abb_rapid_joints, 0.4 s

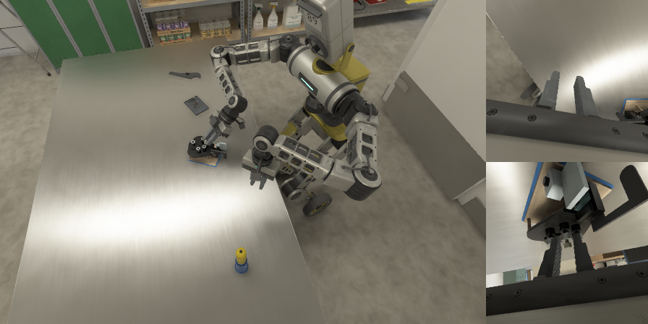R joints 79 33 -89 114 -144 85 88, 512 -93 841, 69 -3 -73, 7 100 3, 20. L joints 101 49 -87 104 -91 99 -92, 462 231 932, 15 10 -98, 56 -83 0, 23. Torso joints 294. Base. Camera 715 603 1743, -26 -49 -83, -88 48 0
T_ROB_R: MoveAbsJ [79.3,33.1,-89.1,114.3,-143.6,85.0,88.2], vmax, fine, tool0;
T_ROB_R: g_MoveTo 19.6;
T_ROB_L: MoveAbsJ [100.6,49.2,-86.6,104.1,-90.8,99.1,-91.9], vmax, fine, tool0;
T_ROB_L: g_MoveTo 23.4;
Set_torso [294.2];
Set_base [0.0,0.0,0.0];

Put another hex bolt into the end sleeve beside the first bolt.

T_ROB_R: MoveAbsJ [81.2,36.7,-87.2,118.8,-141.2,86.6,86.9], vmax, fine, tool0;
T_ROB_R: g_MoveTo 22.6;
